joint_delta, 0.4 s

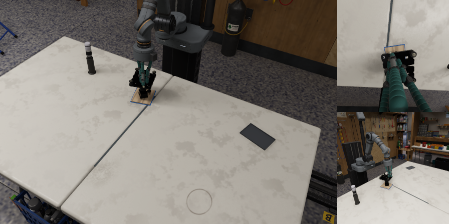R joints -3 -4 13 121 -10 46 -55, 539 56 145, 11 3 -99, 75 -66 6, 19. Torso joints 687. Base. Camera 1547 648 1098, -65 -29 -71, -44 90 4

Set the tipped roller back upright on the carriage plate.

R500500500500500500500481 B500500500
